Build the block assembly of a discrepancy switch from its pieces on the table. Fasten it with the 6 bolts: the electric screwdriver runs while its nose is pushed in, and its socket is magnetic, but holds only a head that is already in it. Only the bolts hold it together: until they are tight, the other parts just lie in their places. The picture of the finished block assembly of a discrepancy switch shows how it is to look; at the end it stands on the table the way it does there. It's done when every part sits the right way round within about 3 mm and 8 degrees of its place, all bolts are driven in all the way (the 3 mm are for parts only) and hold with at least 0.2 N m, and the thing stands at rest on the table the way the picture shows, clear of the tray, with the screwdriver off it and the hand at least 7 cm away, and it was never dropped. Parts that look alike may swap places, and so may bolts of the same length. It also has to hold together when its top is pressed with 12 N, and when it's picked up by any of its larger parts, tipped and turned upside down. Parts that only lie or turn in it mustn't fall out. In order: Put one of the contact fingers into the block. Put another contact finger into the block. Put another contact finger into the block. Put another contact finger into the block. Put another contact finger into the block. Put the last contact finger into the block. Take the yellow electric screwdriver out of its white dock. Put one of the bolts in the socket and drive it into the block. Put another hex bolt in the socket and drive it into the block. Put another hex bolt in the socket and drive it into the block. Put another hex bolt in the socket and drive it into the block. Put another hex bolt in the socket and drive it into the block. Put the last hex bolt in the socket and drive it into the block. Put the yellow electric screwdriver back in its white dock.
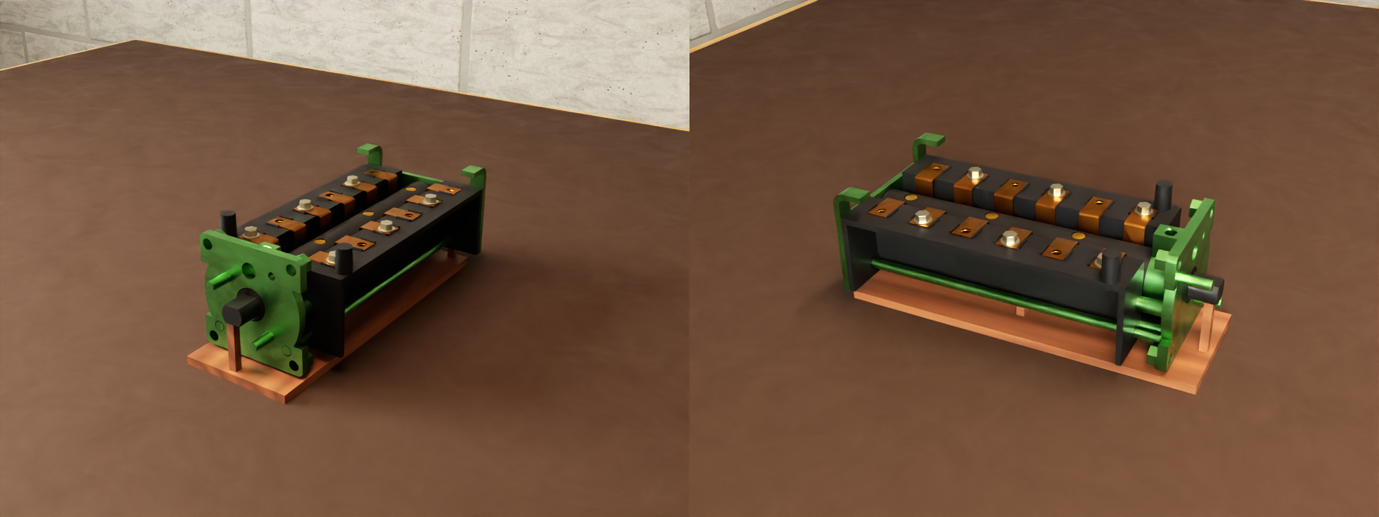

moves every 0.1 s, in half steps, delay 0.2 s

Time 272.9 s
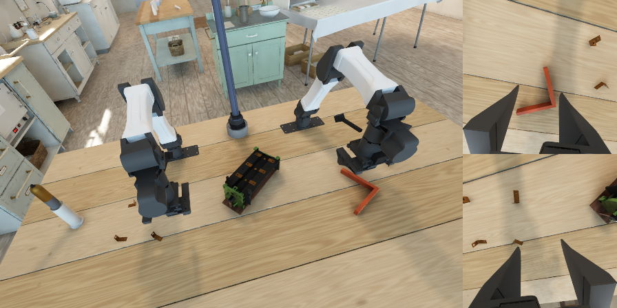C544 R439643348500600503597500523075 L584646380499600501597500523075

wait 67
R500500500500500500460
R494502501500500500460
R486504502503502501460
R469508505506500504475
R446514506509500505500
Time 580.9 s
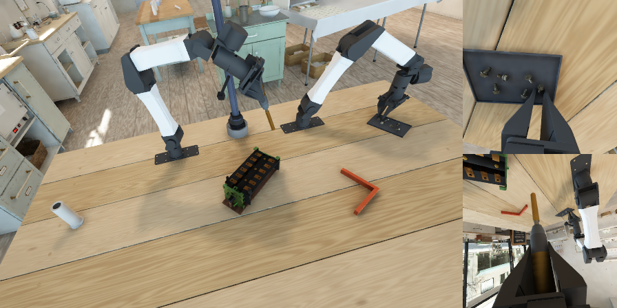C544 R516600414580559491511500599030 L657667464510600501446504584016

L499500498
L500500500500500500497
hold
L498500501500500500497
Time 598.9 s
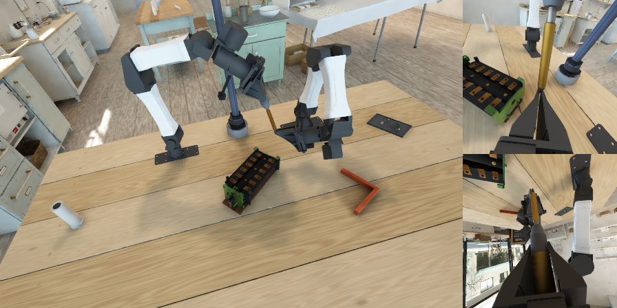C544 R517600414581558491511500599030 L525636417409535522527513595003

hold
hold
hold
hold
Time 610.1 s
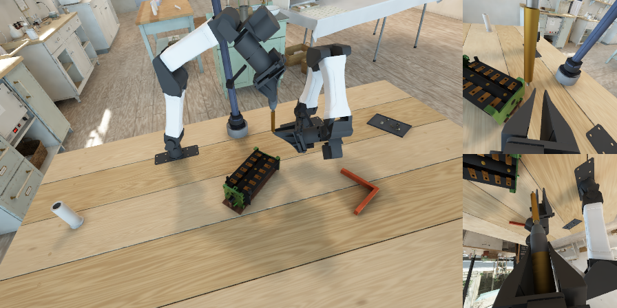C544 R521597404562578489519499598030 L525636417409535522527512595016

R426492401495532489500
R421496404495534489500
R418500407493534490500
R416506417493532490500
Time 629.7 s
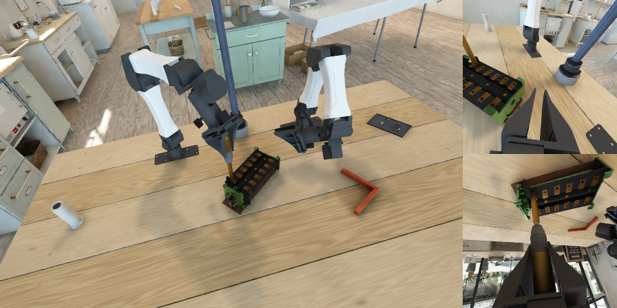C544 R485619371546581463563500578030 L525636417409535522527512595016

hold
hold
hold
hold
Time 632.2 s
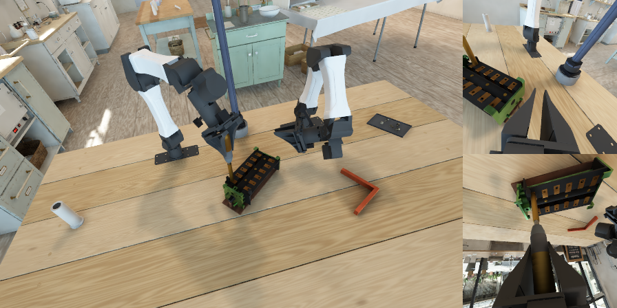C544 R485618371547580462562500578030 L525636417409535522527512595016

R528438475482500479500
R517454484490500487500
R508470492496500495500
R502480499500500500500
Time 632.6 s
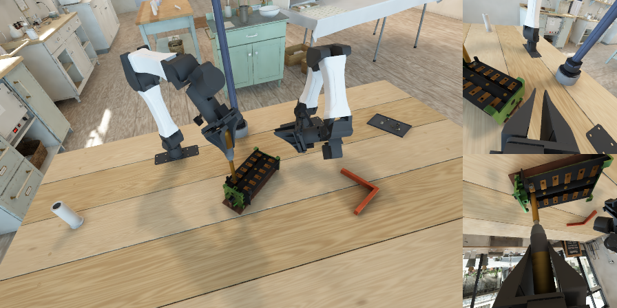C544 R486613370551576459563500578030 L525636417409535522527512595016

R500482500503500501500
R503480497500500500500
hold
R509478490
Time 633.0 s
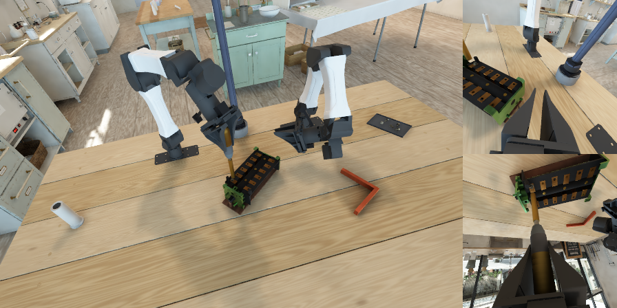C544 R485613371547580462562500578030 L525636417409535522527512595016

hold
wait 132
L500500500500500500496
R515478494492498492500 L504502498497500499500
R526476500492496491500 L510504493492500497500
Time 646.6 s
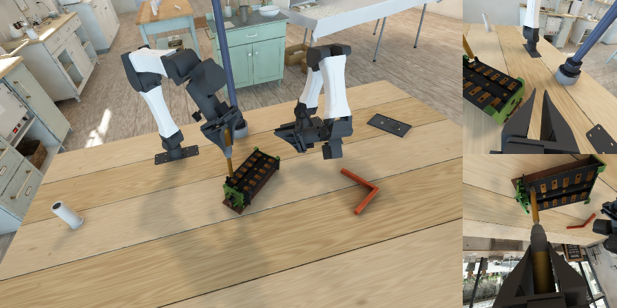C544 R485612371546580463562500578030 L525636417409535522527512595016

R545472513489488485500 L528512479482500493500
R568464531488480481500 L548522466469500489500
R586458552483472477500 L571530452458500483500
R597452571484466472500 L591536447451500478500
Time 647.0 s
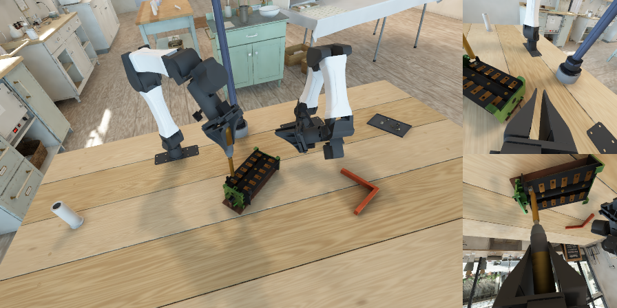C544 R487612373548580464560500580030 L527637416409537520527515595012

R598448586483462470500 L608538447449502472500
R594444596485462470500 L618542451449502468500
R589444605486462469500 L624542459453504466500
R581444606488464468500 L627542466459504466500
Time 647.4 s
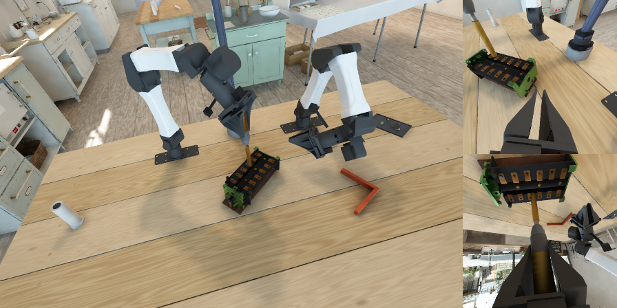C544 R503608386563572471542500591030 L543643407416554507532539586012

R568446597491468469500 L629538476465504465500
R556446583492472473500 L631534485470504465500
R543450558494480476500 L634530492471504464500
R530454535 L634526498475504463500
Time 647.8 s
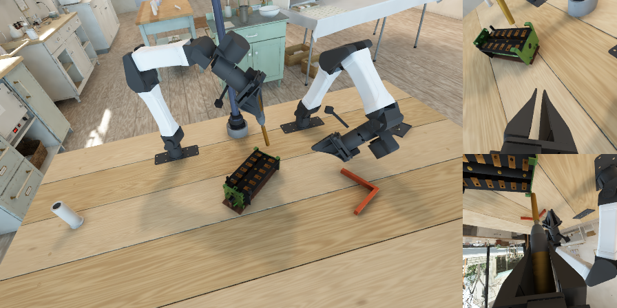C544 R514604404575564483522500598030 L565650401428569493543551574012

R522458515 L636524506480506463500
R518460505495498483500 L635520513484506463500
L631518521487506464500
L631514530488506464500
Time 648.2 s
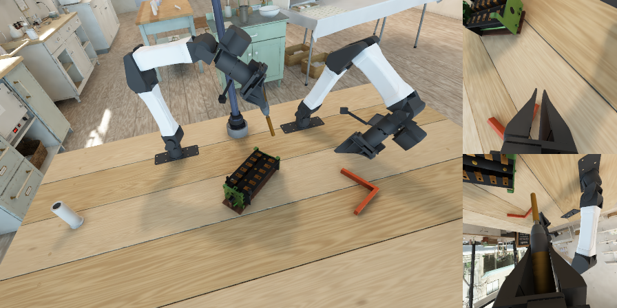C544 R517603410578562488515500599030 L587654401444581484556551565012

L630512539491506465500
L632510547496506465500
L630508553498504466500
L627506556501504467500
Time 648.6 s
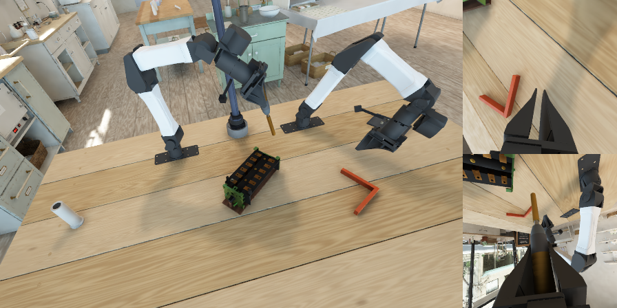C544 R517602410578561488515500599030 L609657406462590480568542560012

L624504564503504468500
L620502570506504469500
L612500578507504471500
L608496584510504472500
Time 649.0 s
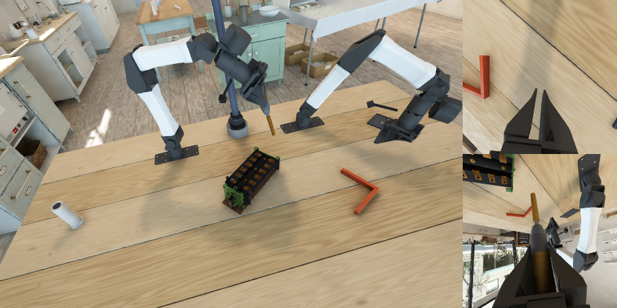C544 R517602410578561488515500599030 L631658415479596481577528558012

L603494591512504473500
L597490593513504475500
L587490595514504477500
L577494591515502480500
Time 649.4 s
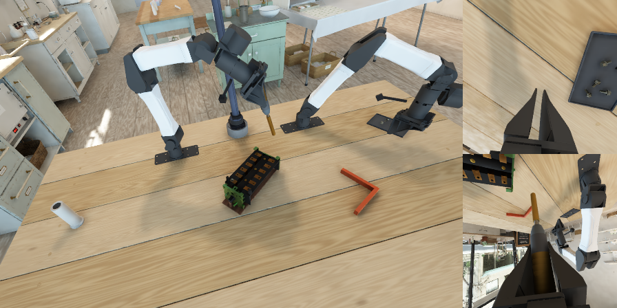C544 R517602410578561488515500599030 L649657429496599486581512557012

L554506575513502485500
L535516555509502492500
L519516533
L510516518504500498500
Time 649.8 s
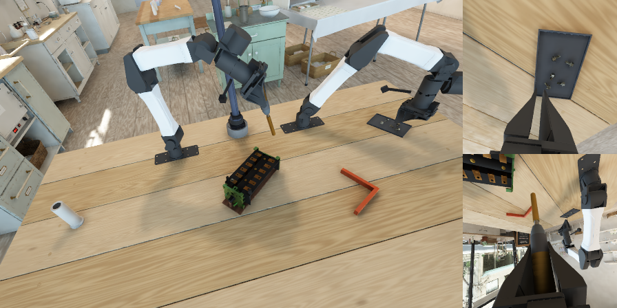C544 R517602410578561488515500599030 L661656443507600494583498556012

L503512507
hold
hold
hold
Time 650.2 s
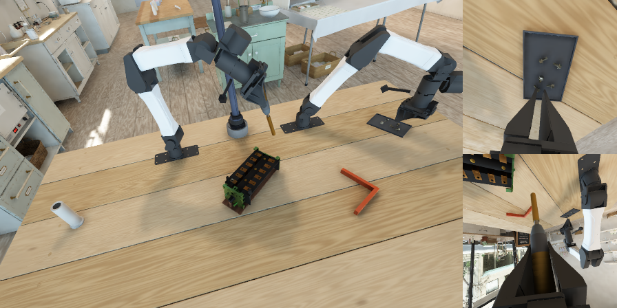C544 R517602410578561488515500599030 L663658446508600495583496556012

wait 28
L499508503
L499510498
L500518500501502502500
L498528501
L498538501501502502500
L498542501
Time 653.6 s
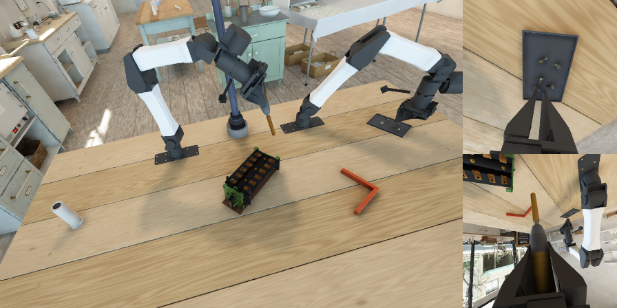C544 R517602410578561488515500599030 L663659445508600495583496555012

L498540501501502502500
L498534501
L498526501
L499518498
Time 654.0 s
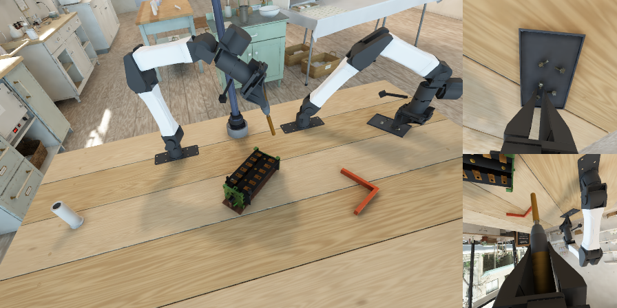C544 R517602410578561488515500599030 L663665445508600495583496555012

L498512496
hold
hold
hold
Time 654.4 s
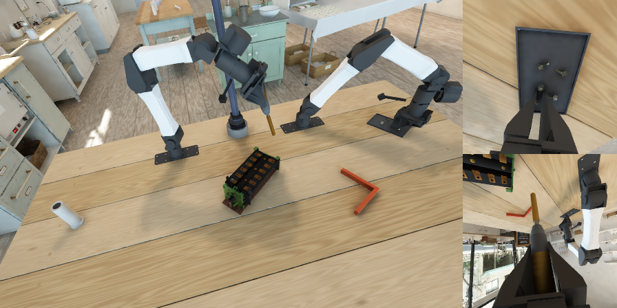C544 R517602410578561488515500599030 L663667446508600495584496554012

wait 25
L497506499498502501500
L498504496
L498502494
L499502498498502501500
hold
hold
hold
L498502496
hold
hold
hold
hold
hold
hold
hold
hold
hold
hold
hold
hold
hold
L498502496498502501500
L498502496496504502500
hold
hold
hold
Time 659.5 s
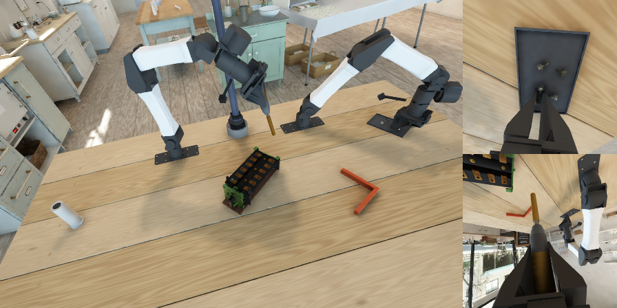C544 R517602410578561488515500599030 L663667446507600495585497553012

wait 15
L499502498498500501500
L497502499500500500497
hold
L497502499498500501497
hold
L497502497
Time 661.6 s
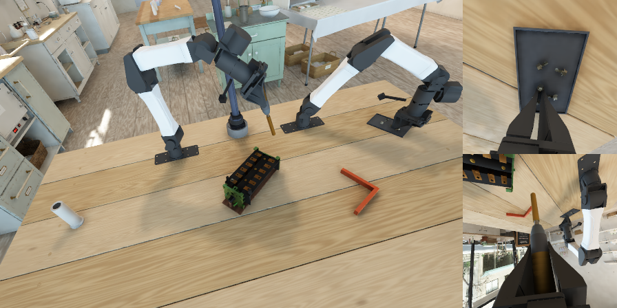C544 R517602410578561488515500599030 L663667446508600495585496553004

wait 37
L497498499
L499494498500500500500
L498484490498500501500
L495474485
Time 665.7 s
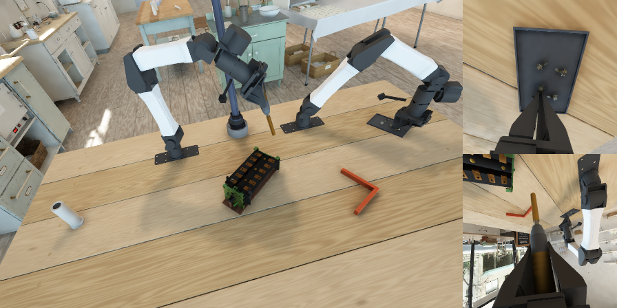C544 R517602410578561488515500599030 L663667446508600495585496553004

L484470468493500503500
L464474448489498509500
L443480429486496513500
L428486416484496518500
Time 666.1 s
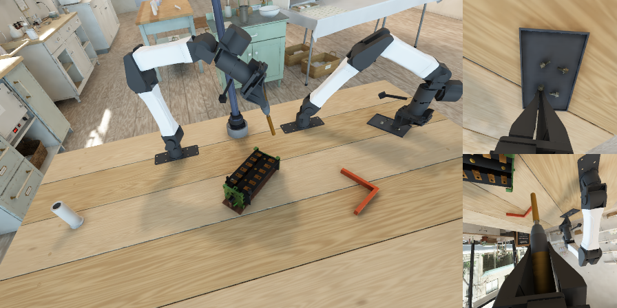C544 R517602410578561488515500599030 L661664443506600493585499553004

L414490409483494521500
L406494410484494524500
L397496414487494525500
L392496418489494529500
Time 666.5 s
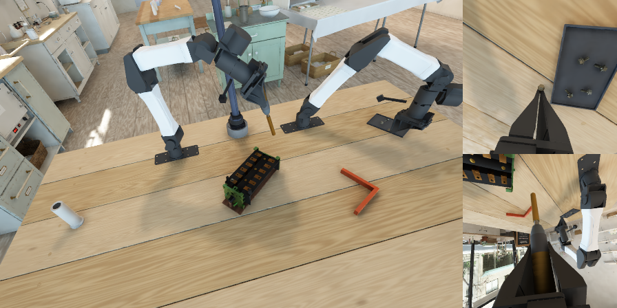C544 R517602410578561488515500599030 L648662429495599484583513555004

L388494424491492530500
L385494430492492532500
L379490437495492533500
L375488443497492534500
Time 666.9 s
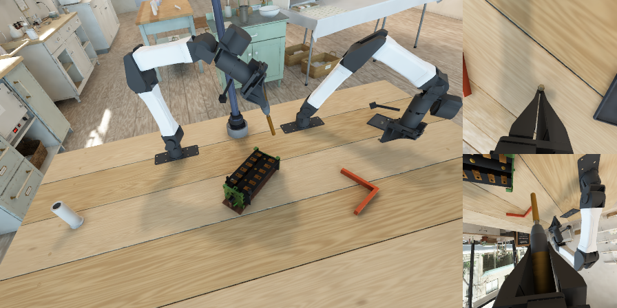C544 R517602410578561488515500599030 L630662415480595478577530557004

L371486449501492537500
L373484455503492538500
L374482461506492539500
L373480468510492539500
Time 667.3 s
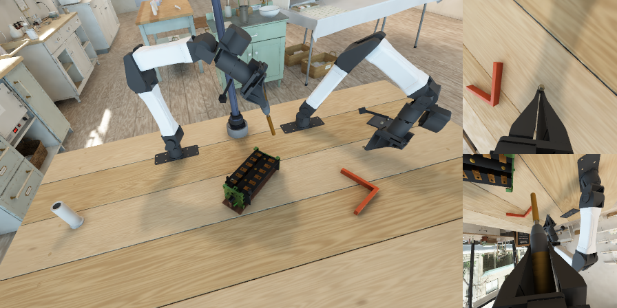C544 R517602410578561488515500599030 L609660405462589475566545560004

L371480473513492540500
L369478481518492540500
L370478487522492541500
L369476496525492542500
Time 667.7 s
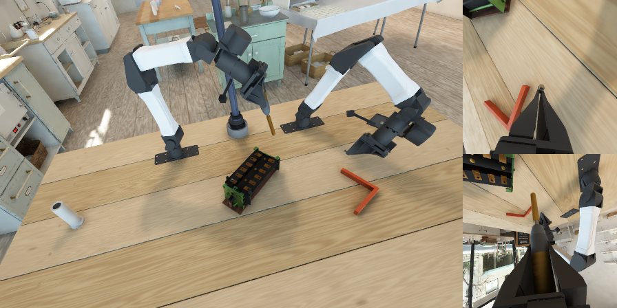C544 R517602410578561488515500599030 L588658400443579478552555566004

L370474507530492544500
L369470514536492543500
L370470522543492543500
L374468526546494541500
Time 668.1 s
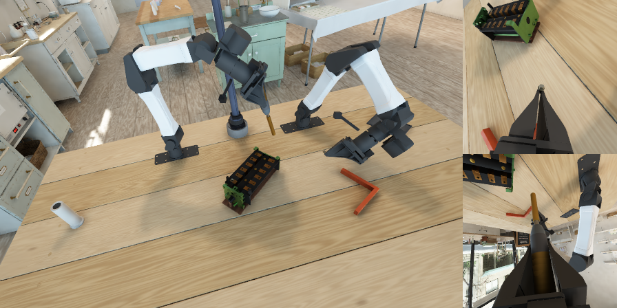C544 R517602410578561488515500599030 L568655399428568485537555575004

L382470534550494539500
L388472538554496538500
L398474540556496532500
L408474540553498527500
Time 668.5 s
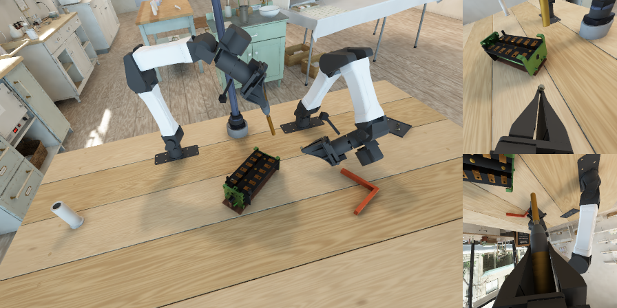C544 R517602410578561488515500599030 L544649404412548499520538590004

L422476536546498521500
L438480529532500514500
L458484518519500509500
L474488511
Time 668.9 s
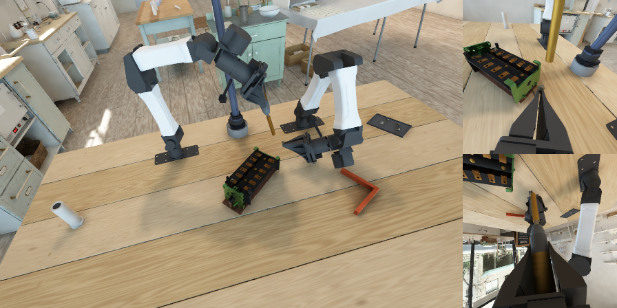C544 R517602410578561488515500599030 L529645410406533510515513598004

hold
L494496502
hold
hold
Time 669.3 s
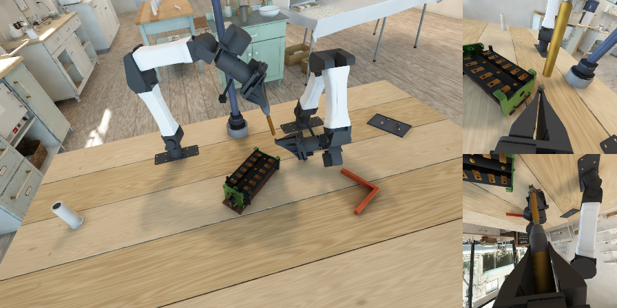C544 R517602410578561488515500599030 L525644412405530512515507599004

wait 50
L498496501
R514466496 L497492503501500502500
R514466496498500486500 L495486504
L494478507
L494476507
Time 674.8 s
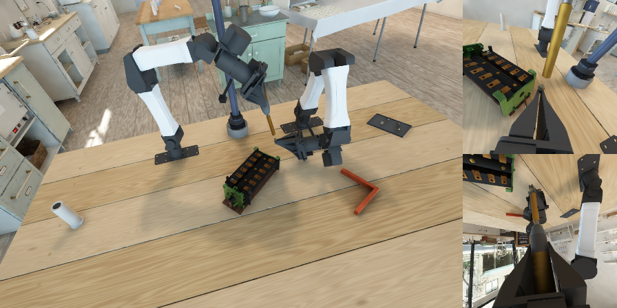C544 R517602410578561488515500599030 L525643412405530512515507599004

L495480504
R514466496 L496486502
L497488499
L499488498496500502500
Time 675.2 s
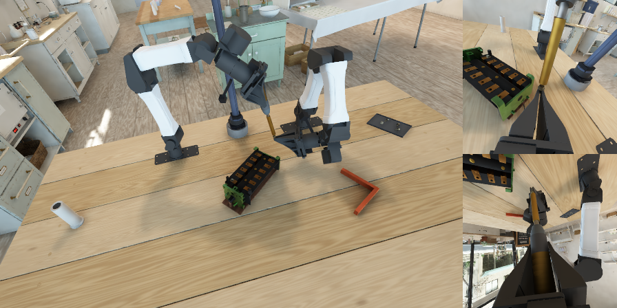C544 R517602410578561488515500599030 L524640413405529512515507599004

L499488498
L498488501494500502500
R515464495497500484500 L498486501494498502500
R518462496 L498484501
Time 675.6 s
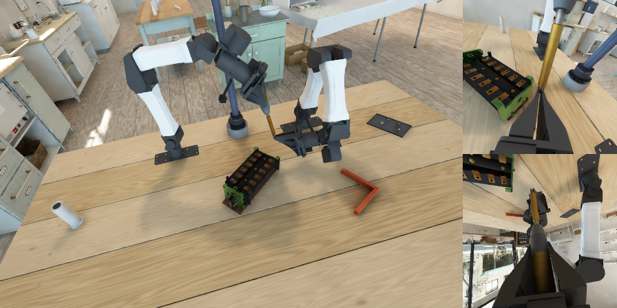C544 R517602410578561488515500599030 L524639413405529512515508599004

R520460496496500482500 L496482502494498502500
R522460495 L496482502
R524462494496500482500
hold
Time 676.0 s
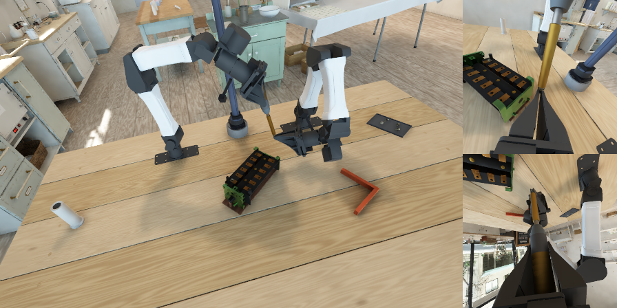C544 R517602410579561488515500599030 L524638413405530511515512598004

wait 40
R524466494
R524472494496500486500 L497486499502498506500
R525478491497500493500
R528480490499500498500 L498484496503496507500
R534484492500500504500 L498482496
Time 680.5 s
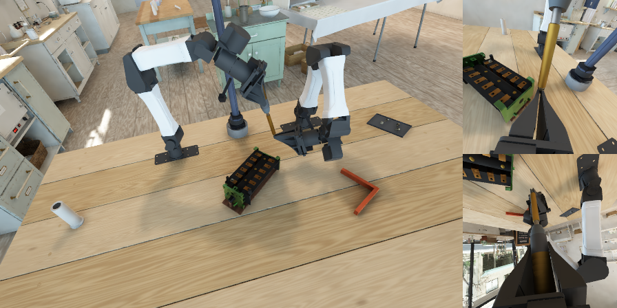C544 R517601410578561488515500599030 L524638413405531510515512598004

R535488491500500511500
R535492489501500513500 L497480497504496509500
R532494488502500514500 L496478495
R527500492502500514500 L496474495505494511500
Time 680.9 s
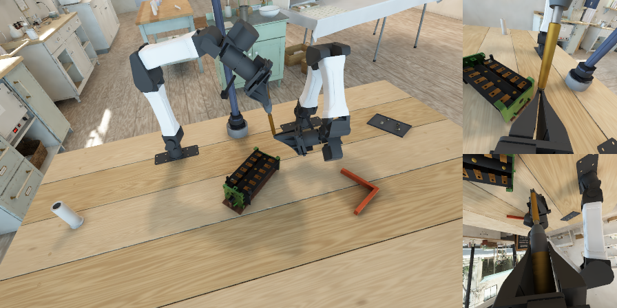C544 R520601409572568489515500599030 L524638413405531510514512598004

R519512494502500514500 L497470493506492513500
R508524492502500514500 L498462490505492515500
R499534494501500517500 L495456489506490519500
R489546496501502522500 L494448485508488523500
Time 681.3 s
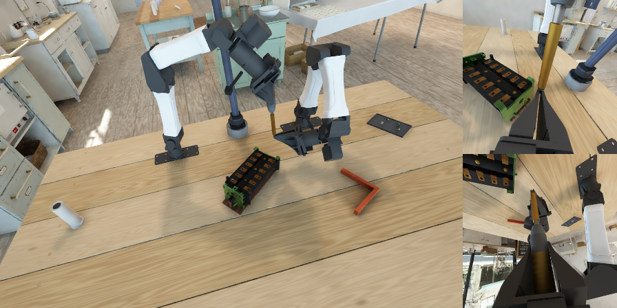C544 R522601409567573490515500599030 L524637412405530510514512598004

R481564495502502530500 L496438480509484526500
R473572494504502533500 L497432477510482528500
L496434480
R480554498503502527500 L495444485506488524500
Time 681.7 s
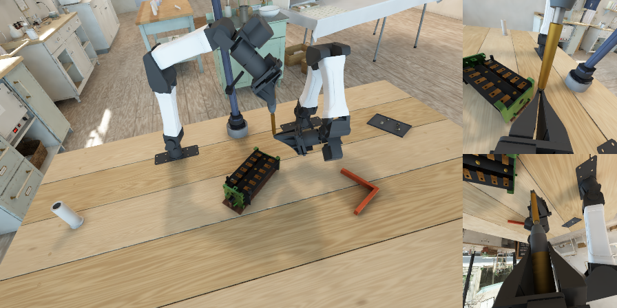C544 R523601409566575490515500599030 L524637412405530509513511598004

R496526500502502514500 L499466492504492514500
R509498500502500504500 L498484496501498506500
R514488498503500501500 L497494499499500503500
R514478498501500497500 L500502500499500498500
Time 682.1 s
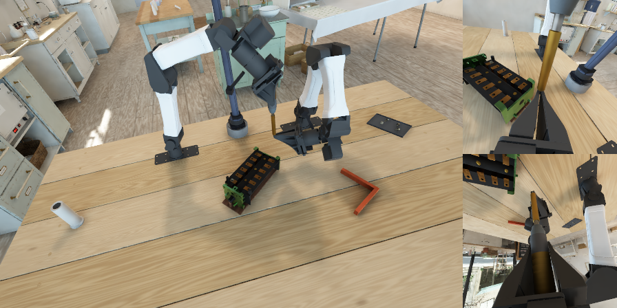C544 R524601409565575491514500599030 L524637412405529510514511598003

R513466501499500492500 L500502500499500498500
R513458499498500486500 L499504503499502498500
R513454499 L501506502
R514454498 L501508502497502497500
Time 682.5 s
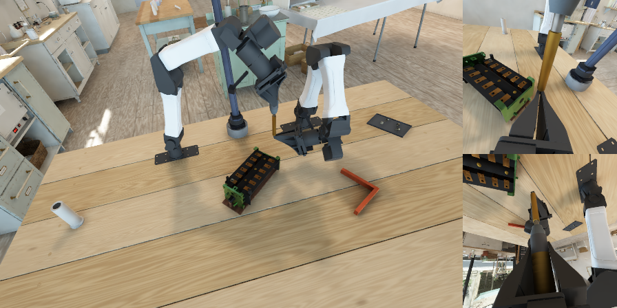C544 R525602409563577492514499599030 L524638413406531510515511598003

R513454501496500482500
hold
hold
hold
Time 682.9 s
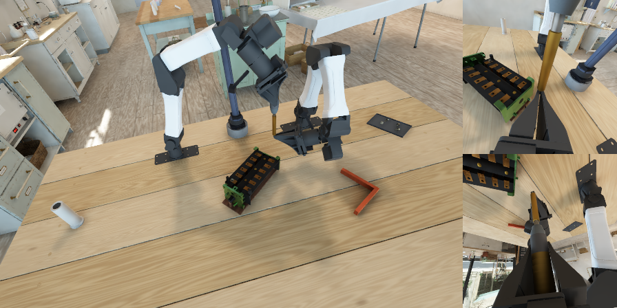C544 R525601409562578492514499599030 L524638413405531510515512598003

hold
hold
hold
hold
hold
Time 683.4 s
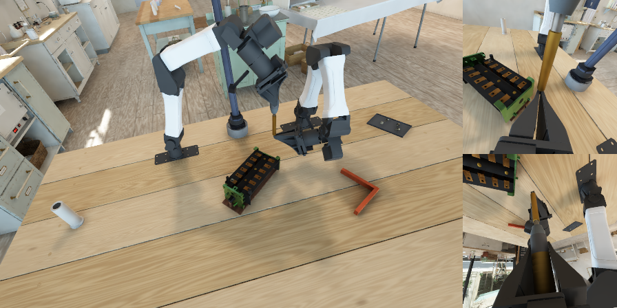C544 R525601409562578492514499599030 L524638413405531510514512598003

hold
hold
hold
L501508502498502496500
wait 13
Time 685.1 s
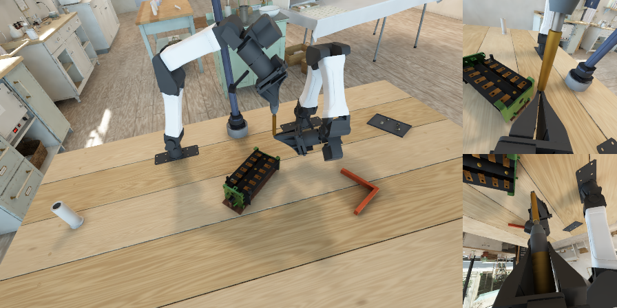C544 R525601409562578492514499599030 L524638413405531510514512598003

hold
hold
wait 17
L501508502498502496512
L501506502499502498500
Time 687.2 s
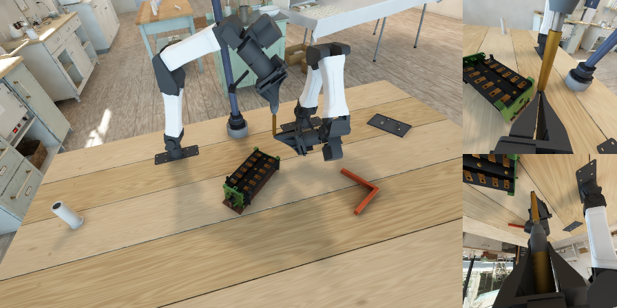C544 R525601409562578492514499599030 L524638413406531510514512598003

L500500500500500500500
hold
R513456499
R513464499497500484500
R512474502497498488500
hold
R509468496498500490500
R504456483499504487500
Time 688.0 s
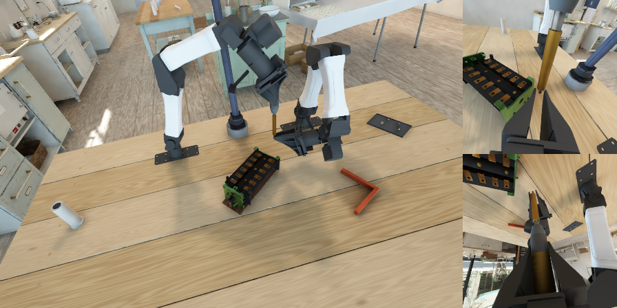C544 R525601409562578492514499599030 L524638413405531510514512598015

R495446467498508486500
R478442440496516482500
R462442414494524481500
R449448398492530482500
